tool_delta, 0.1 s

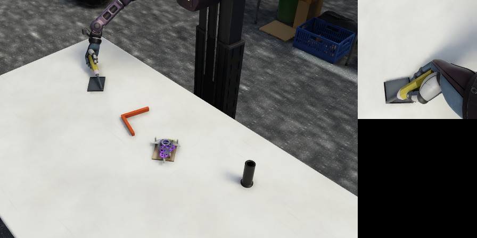R -429 1117 1661, 30 38 -87, -60 79 14, 21, tips 13 14 104, 20 47 105, 6 49 105, -9 37 47, -18 35 43. Base. Camera 1164, 0 66 75, 100 -1 0

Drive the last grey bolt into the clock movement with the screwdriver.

R494496505497502502485t495511498i499496499m499491496r500500500l500500500
